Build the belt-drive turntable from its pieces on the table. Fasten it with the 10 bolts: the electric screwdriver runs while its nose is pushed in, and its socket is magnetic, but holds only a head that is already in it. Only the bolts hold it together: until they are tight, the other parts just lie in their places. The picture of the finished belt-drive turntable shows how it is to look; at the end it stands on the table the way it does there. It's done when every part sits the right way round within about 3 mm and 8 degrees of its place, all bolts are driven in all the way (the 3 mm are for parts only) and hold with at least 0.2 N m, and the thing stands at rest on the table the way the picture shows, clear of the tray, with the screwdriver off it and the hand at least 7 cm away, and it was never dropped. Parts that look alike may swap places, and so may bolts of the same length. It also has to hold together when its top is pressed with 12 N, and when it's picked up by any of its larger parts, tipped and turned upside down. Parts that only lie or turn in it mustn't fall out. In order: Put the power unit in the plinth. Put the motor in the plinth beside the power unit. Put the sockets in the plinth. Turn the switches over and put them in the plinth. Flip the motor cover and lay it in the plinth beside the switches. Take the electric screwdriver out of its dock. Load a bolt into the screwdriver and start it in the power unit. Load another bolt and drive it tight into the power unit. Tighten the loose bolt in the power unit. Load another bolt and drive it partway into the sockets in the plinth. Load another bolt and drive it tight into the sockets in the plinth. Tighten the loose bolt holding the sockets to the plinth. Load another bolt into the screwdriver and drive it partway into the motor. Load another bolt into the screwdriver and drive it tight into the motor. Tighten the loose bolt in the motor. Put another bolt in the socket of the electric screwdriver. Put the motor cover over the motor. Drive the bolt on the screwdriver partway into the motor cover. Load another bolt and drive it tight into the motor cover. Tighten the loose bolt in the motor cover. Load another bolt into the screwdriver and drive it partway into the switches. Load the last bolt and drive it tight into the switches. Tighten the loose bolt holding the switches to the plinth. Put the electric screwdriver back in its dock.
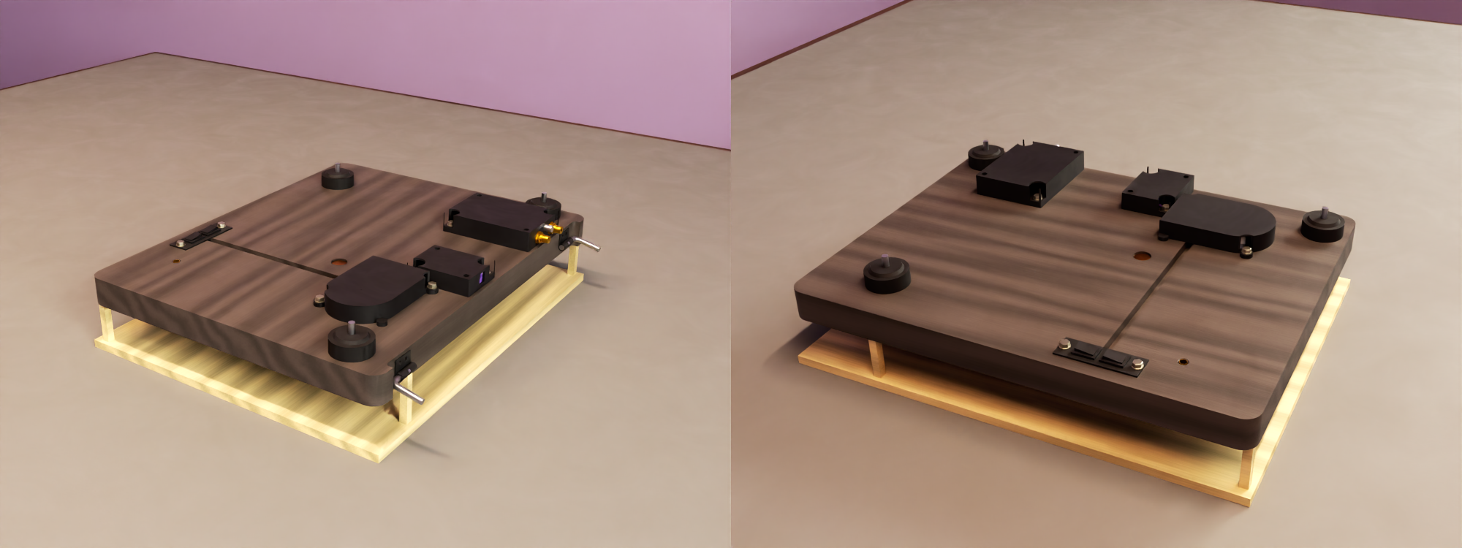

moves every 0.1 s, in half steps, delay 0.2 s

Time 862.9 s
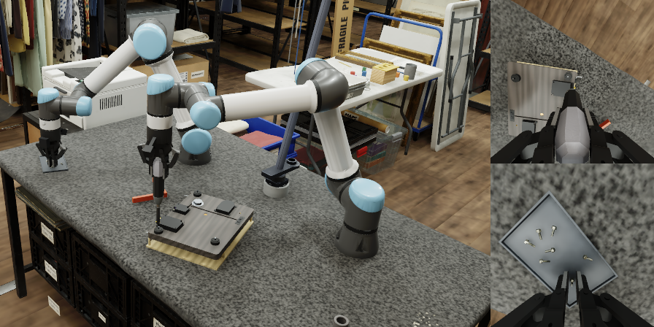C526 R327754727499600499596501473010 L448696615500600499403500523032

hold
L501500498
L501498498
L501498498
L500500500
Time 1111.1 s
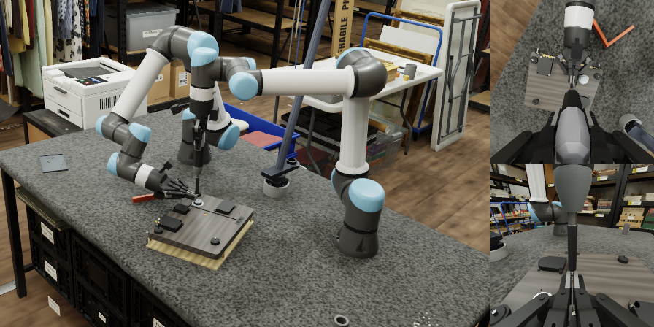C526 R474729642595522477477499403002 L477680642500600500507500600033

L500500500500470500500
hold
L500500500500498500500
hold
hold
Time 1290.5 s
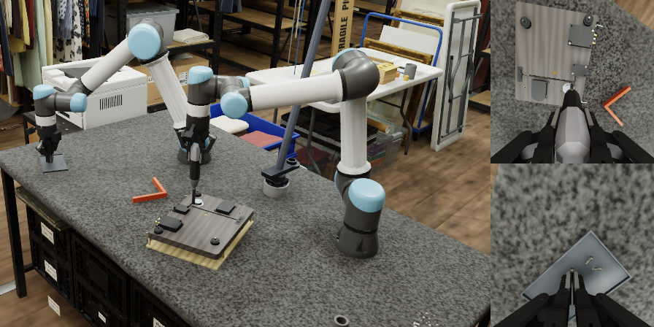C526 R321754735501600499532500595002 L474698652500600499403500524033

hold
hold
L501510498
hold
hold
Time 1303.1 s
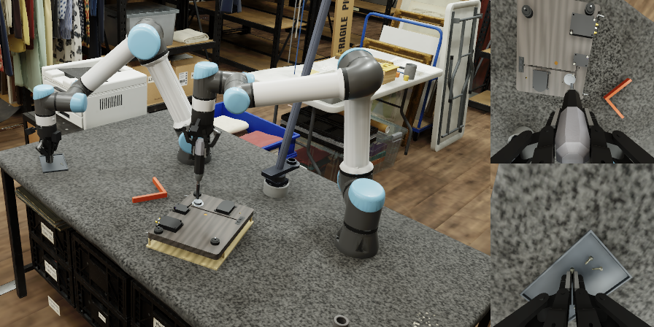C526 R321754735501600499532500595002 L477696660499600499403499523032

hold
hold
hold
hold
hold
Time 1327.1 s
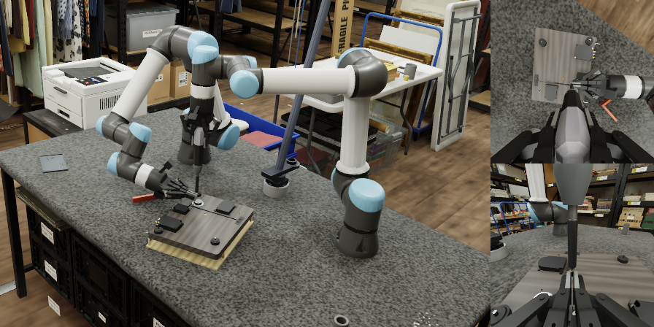C526 R474730643595522477476499403002 L477679642499600499403499523032

L500502500
hold
L501500498
hold
L501500498
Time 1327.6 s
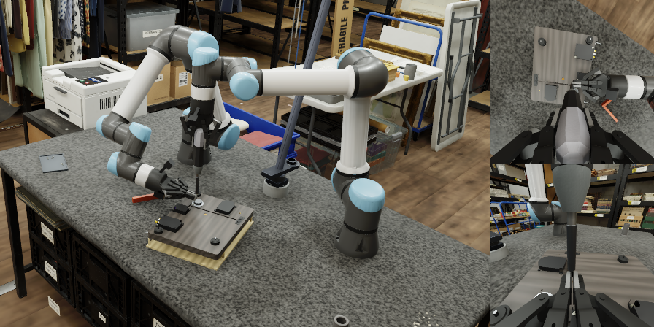C526 R474729643595523477476499403002 L477680642499600499403499523032

L500500497
L497500497
L496500502
L496500505
L500498506
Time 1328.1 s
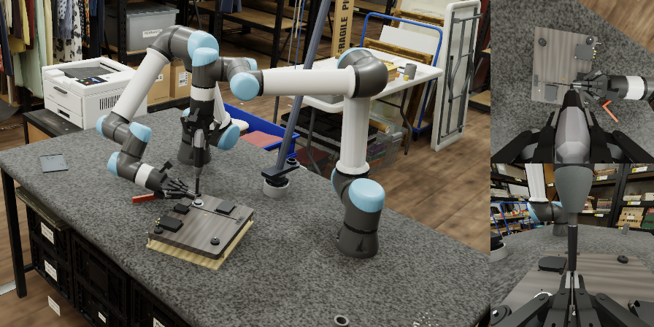C526 R474729643595523477476499403002 L477680642499600499403499523032

L503500503
L504500501
L504500498
L501500496
L498500496
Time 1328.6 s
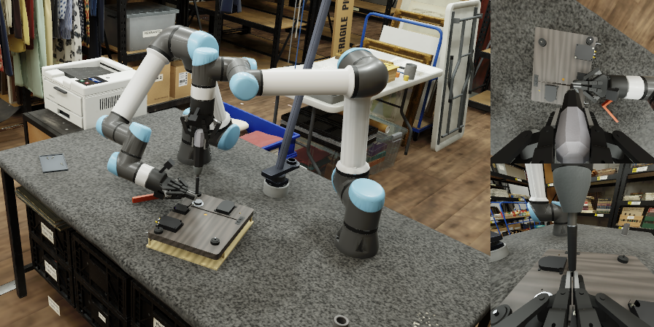C526 R474729643595523477476499403002 L477681643499600498403499523032

L496500499
L497500503
L500500503
L503500503
L503498500
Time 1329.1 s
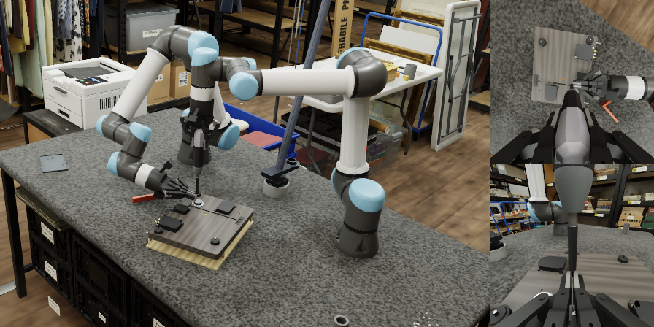C526 R474730643595523477476499403002 L477681642500600499403500523032

R500498500498500499500
L498500499
hold
hold
L499500502
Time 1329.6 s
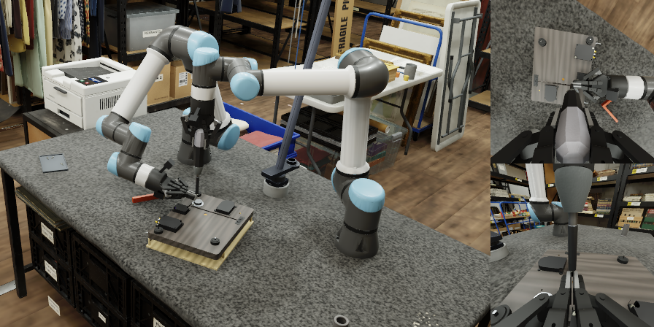C526 R474729643595522476476498403002 L477680642499600499403499523032

hold
L502500501
hold
L500500500500502500500
L497502500501518498500
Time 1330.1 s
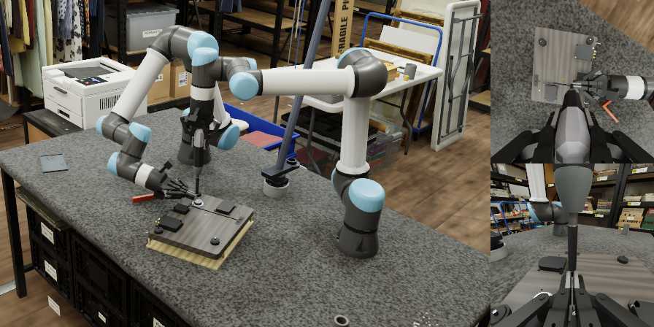C526 R474729643595522477476498403002 L477680642499600499403500523032

L497502500500538500500
L499502502500548500500
L499502502502552501500
L500502500502546501500
L500502500502534501500
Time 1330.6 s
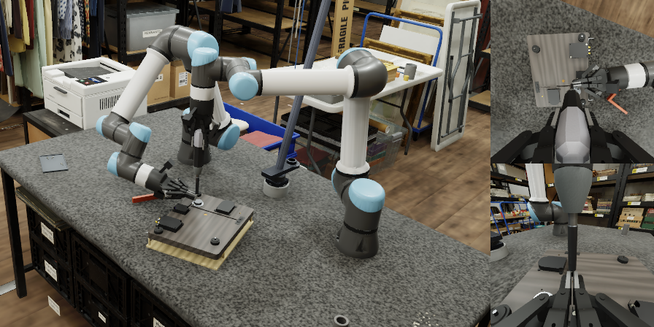C526 R474730643595522477476499403002 L477681643500600499411500546032

L498502499502510501500
L498502499500486500500
L500502500500486500500
hold
hold
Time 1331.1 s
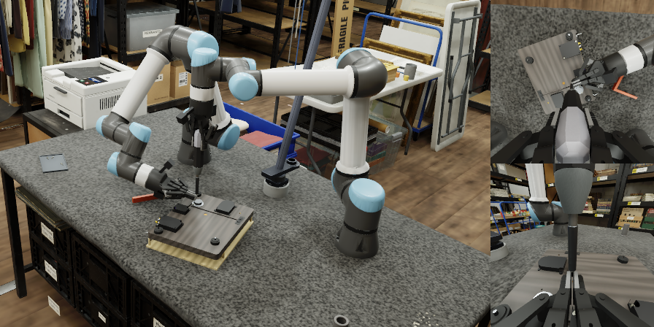C526 R474730643595522477476498403002 L477681642500600499424500565032

L500500500502498501500
hold
hold
L499502502
hold
hold
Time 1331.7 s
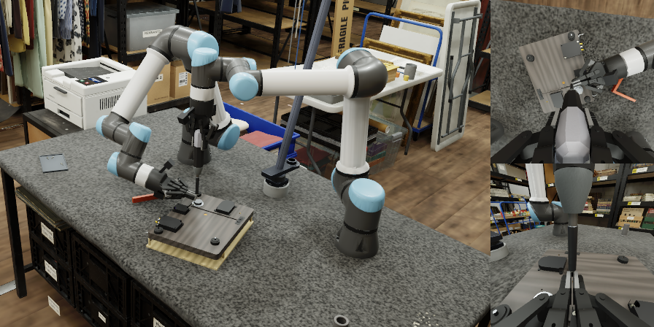C526 R474730643595522477476498403002 L477681642500600499421500561032

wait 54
L500498500
L500496500
L500496500
L500496500500506500500
L499496502500530500500
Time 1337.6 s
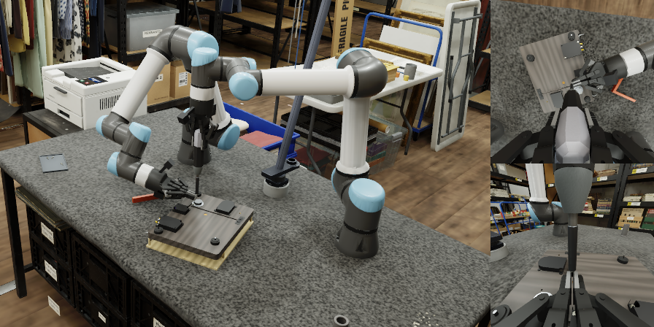C526 R474729643595522477476498403002 L477680642500600499421500561032

L500496500502552501500
L500496500502560501500
L500496500502556501500
L500498500500534500500
L500500500
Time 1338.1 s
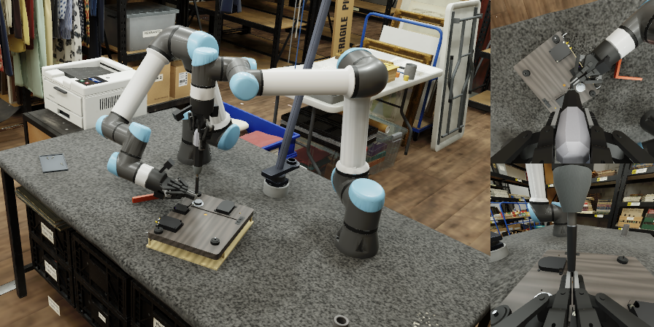C526 R474729643595522476476498403002 L477680643499600500450500586032

hold
L501500498
hold
L498500499
L497500500
L499500502
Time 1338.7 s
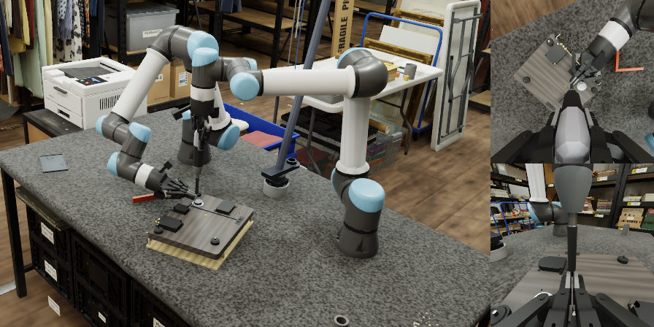C526 R474729643595522477476499403002 L477680642499600500458499591032

L500500503
L503500503
L503500500
hold
L498500499
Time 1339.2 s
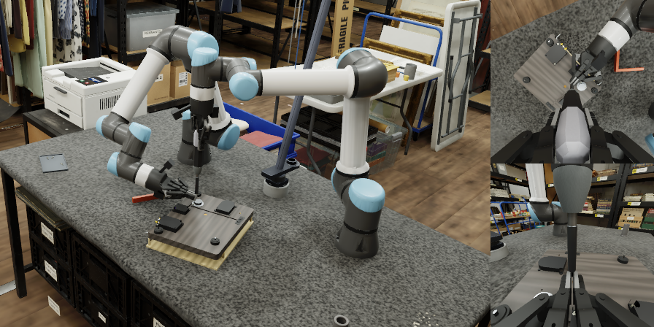C526 R474729643595522477476499403002 L477680643499600500458500591032

hold
hold
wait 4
L500500500500502500500
L500502500500512500500
L500502500500524500500
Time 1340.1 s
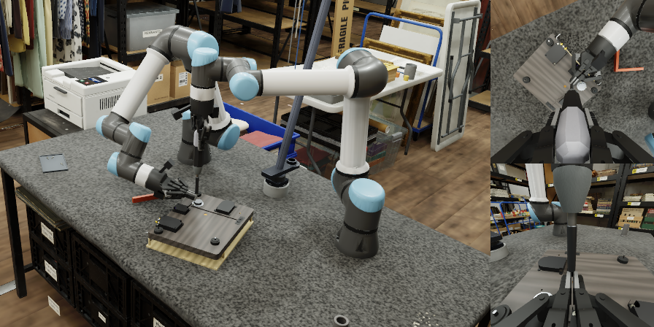C526 R474729643595522477476499403002 L477680643499600500458500591032

L500502500500532500500
L500502500500530500500
L500502500500510500500
L500502500500492500500
hold
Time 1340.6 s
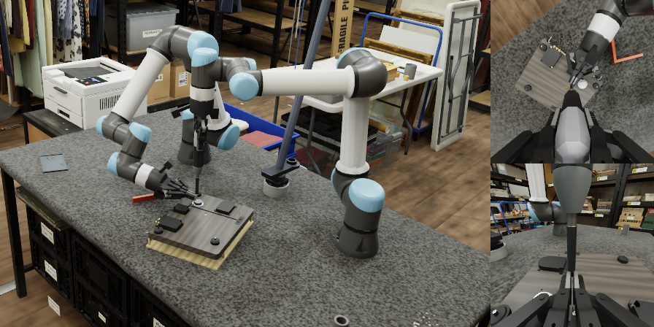C526 R474730643595522477476499403002 L477681643500600500478500598032

hold
hold
hold
hold
hold
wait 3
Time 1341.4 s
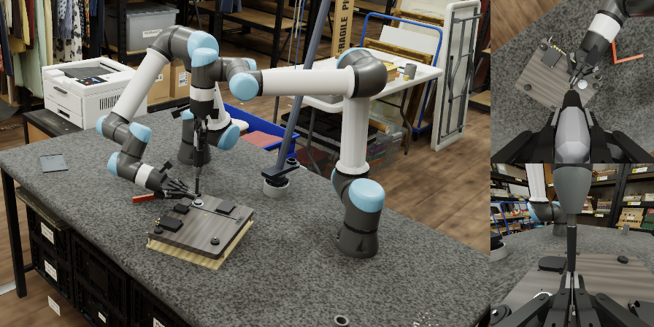C526 R474730643595522477476499403001 L477681643500600500475500597032

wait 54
L500498500
L500496500
L500496500
L500496500500496500500
L500496500500488500500
L500496500500484500500
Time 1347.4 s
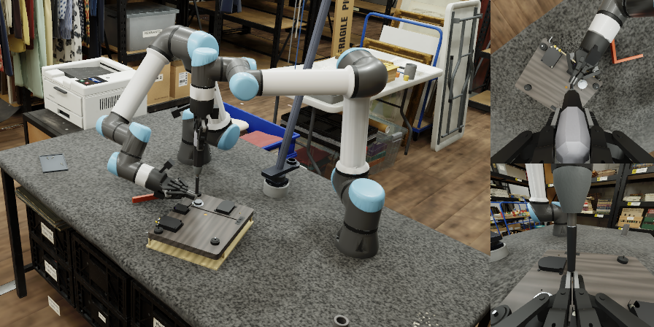C526 R474729643595522476476498403001 L477680643500600500475500597032

L500496500500482500500
L500498500500486500500
hold
L498500499500498500500
hold
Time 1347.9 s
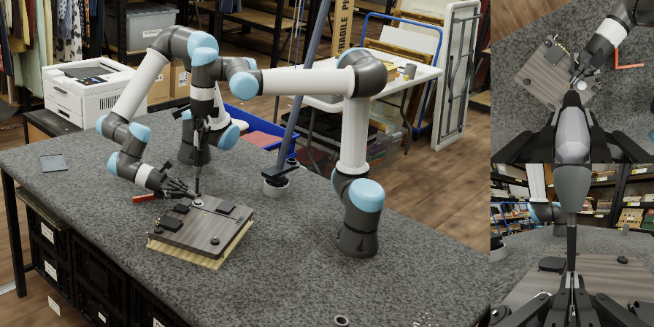C526 R474729643595522476476498403001 L477680643500600500462500593032

L500500500
hold
hold
L501500498
hold
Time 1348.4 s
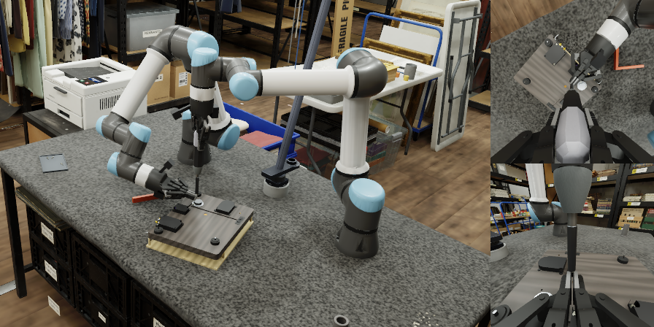C526 R474729643595522477476499403001 L477680642500600500462500592032

L498500499
hold
L497500503
L499500504499500502500
hold
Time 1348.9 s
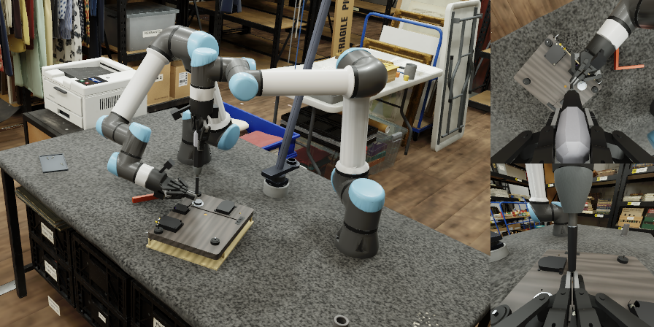C526 R474729643595522476476499403001 L477681642500600500462500592032

L503500500
hold
L501500498
L500502497
L498502499
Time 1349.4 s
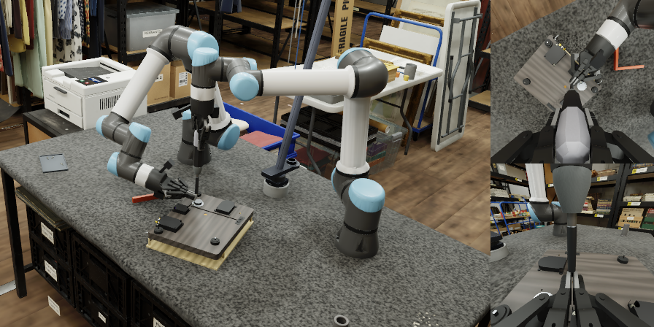C526 R474729643595522477476498403001 L477681643499600500462500592032

hold
L499500502
hold
L502500501
hold
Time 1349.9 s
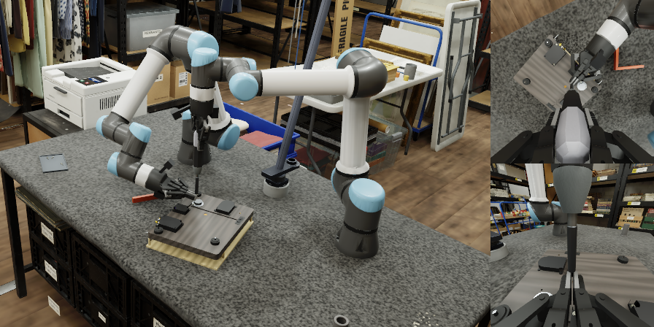C526 R474730643595522477476499403001 L477681643499600500462500592032

L501502498500506500500
L500502500500516500500
L500502500500526500500
L500502500500532500500
L500502500500524500500
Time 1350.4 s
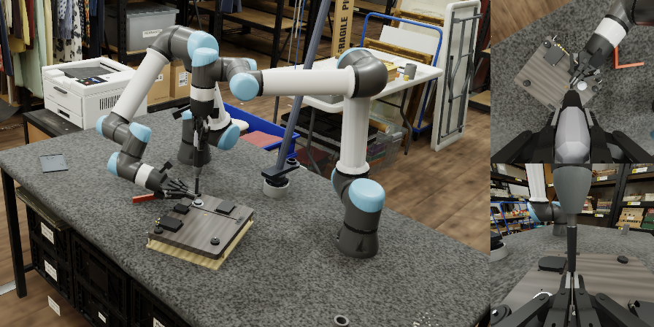C526 R474730643595522477476499403001 L477681643499600500467500594032

L500502500500504500500
L500502500500492500500
L500502500500492500500
hold
hold
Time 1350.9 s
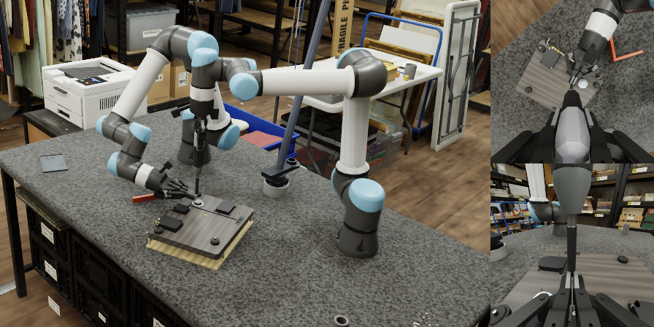C526 R474730643595522477476499403001 L477681643499600500480500598032

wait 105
L500500500
L500496500
L500492500
L500488500
L500484500500492500500
L500482500500468500500
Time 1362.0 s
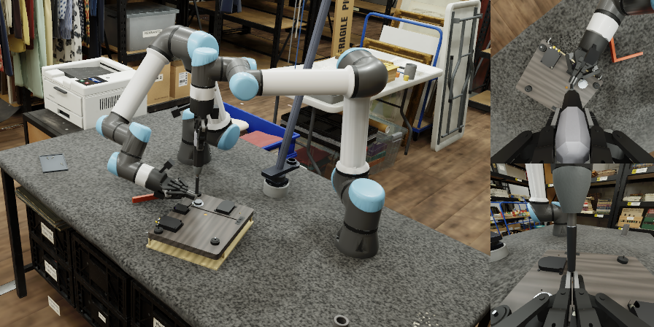C526 R474729643595522476476498403001 L477680643500600500478500598032

L500482500500448500500
L498484499500442500500
R500502500 L498486499500444500500
L500486500500442500500
L500486500500442500500
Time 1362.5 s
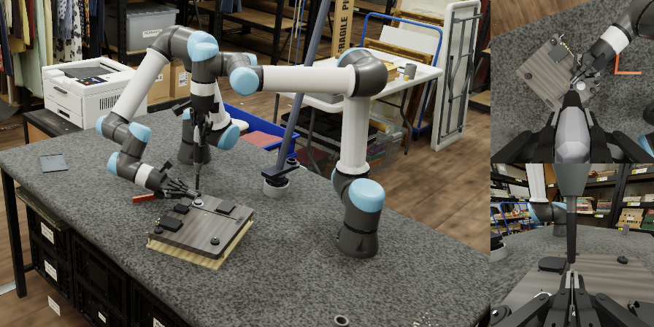C526 R474729643595522476476498403001 L477676643499600500448500585033

L500486500500442500500
L501486498500444500500
L501484498500444500500
L501486498500452500500
L502494501500474500500
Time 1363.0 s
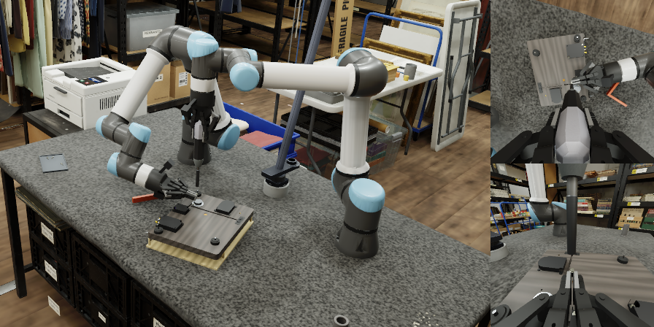C526 R474730643595522477476498403001 L477674643500600499413500549033

hold
L500498500
hold
hold
hold
hold
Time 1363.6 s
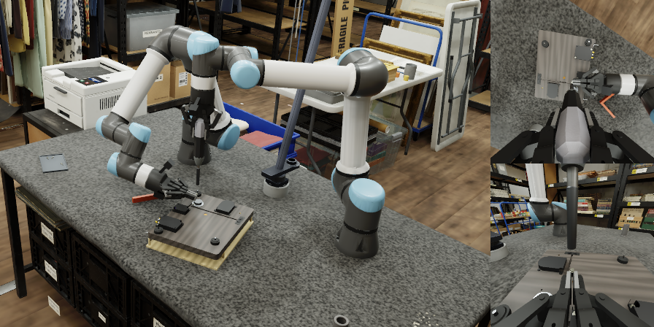C526 R474730643595522476476498403001 L477672642499600499403500523032

hold
hold
hold
hold
hold
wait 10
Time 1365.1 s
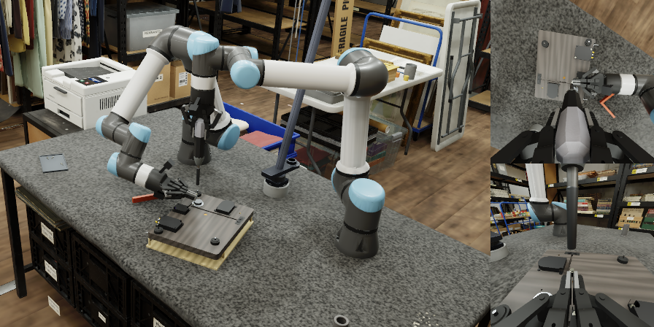C526 R474730643595522477476498403001 L477672642499600499403500524032

hold
hold
hold
hold
hold
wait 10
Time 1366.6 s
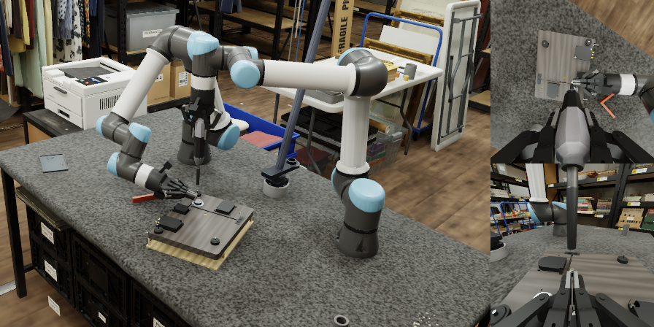C526 R474730643595522476476498403001 L477672642499600499403500524032

hold
hold
hold
hold
hold
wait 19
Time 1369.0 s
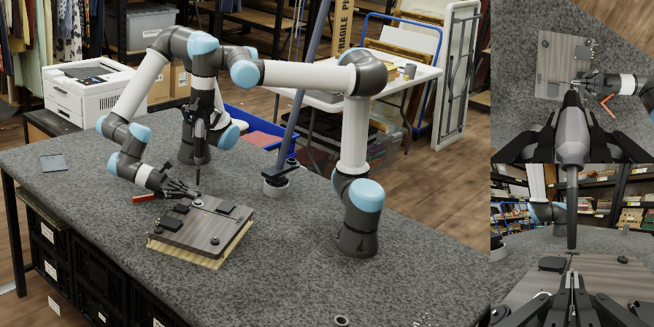C526 R474730643595522477476498403002 L477672642499600499403500524032

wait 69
L500508500
L500522500
L498528499
L498522499
L500518500
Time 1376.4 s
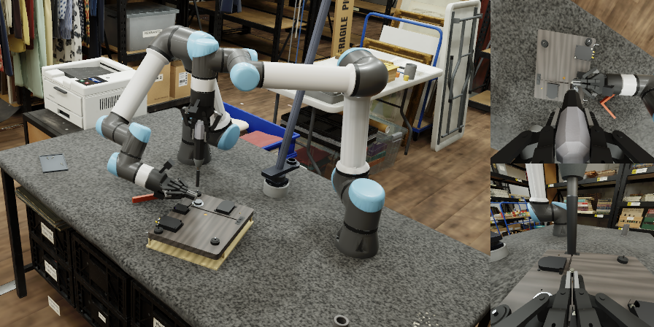C526 R474730643595522476476498403002 L477675642500600499403500524032

L500512500
R500498500 L500506500
L500502500
L500502500
hold
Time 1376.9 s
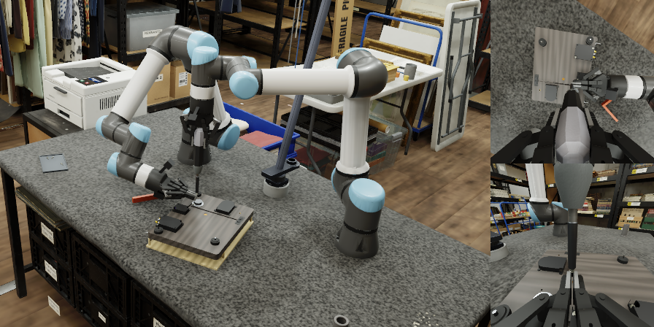C526 R474729643595522476476498403002 L477680642500600499403500524032

L500500500
hold
L503500500
hold
R500500500 L501498498
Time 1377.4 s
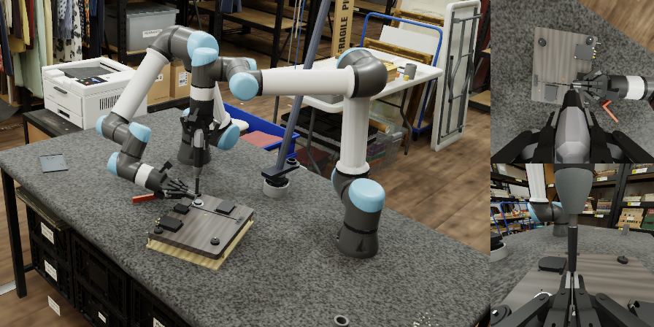C526 R474729643595522477476498403001 L477681642499600499403500524032

L497498497
L497498500
L497500503
L499498504
L500496503
